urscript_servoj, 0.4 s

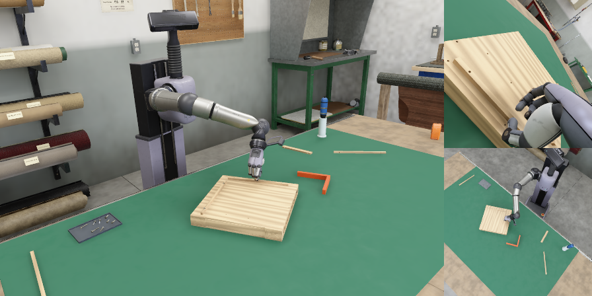R joints 99 21 57 59 -102 -82 114, 630 -203 52, 0 1 -100, 29 -96 -1, 6, tips 15 26 90, 15 53 91, 5 36 58, -8 34 51. Torso joints 681. Base. Camera 1250 -1227 654, -57 74 -37, 80 59 -4
servoj([1.7298, 0.3660, 0.9901, 1.0347, -1.7776, -1.4324, 1.9847])
rq_move(234)
set_thumb([0.015, 0.026, 0.090])
set_index([0.015, 0.053, 0.091])
set_middle([0.005, 0.036, 0.058])
set_ring([-0.008, 0.034, 0.051])
set_torso([0.681])
set_base([0.000, 0.000, 0.0000])

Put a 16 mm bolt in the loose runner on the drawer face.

servoj([1.7398, 0.3670, 0.9910, 1.0382, -1.7729, -1.4404, 1.9793])
rq_move(233)
set_thumb([0.015, 0.025, 0.090])
set_index([0.015, 0.054, 0.092])
set_middle([0.005, 0.036, 0.061])
set_ring([-0.008, 0.034, 0.056])
set_base([0.000, 0.000, -0.0004])
